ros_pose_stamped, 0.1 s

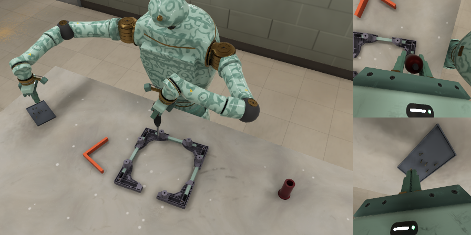R 532 -553 55, 0 1 -100, 83 55 0, 2. L 448 79 178, 0 -43 -90, -100 0 0, 32. Base. Camera 1201 548 1134, -60 -30 -74, -44 90 0
right_pose: {position: {x: 0.5320, y: -0.5533, z: 0.0546}, orientation: {x: -0.473, y: -0.881, z: -0.004, w: 0.003}}
right_gripper: {position: 0.0017}
left_pose: {position: {x: 0.4483, y: 0.0787, z: 0.1781}, orientation: {x: 0.690, y: -0.690, z: 0.157, w: 0.154}}
left_gripper: {position: 0.0316}
base: {forward: 0.0000, left: 0.0000, turn_left: 0.000}

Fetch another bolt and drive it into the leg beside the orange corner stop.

right_pose: {position: {x: 0.5319, y: -0.5533, z: 0.0546}, orientation: {x: -0.473, y: -0.881, z: -0.004, w: 0.003}}
right_gripper: {position: 0.0002}
left_pose: {position: {x: 0.4481, y: 0.0781, z: 0.1776}, orientation: {x: 0.690, y: -0.689, z: 0.157, w: 0.154}}
left_gripper: {position: 0.0216}
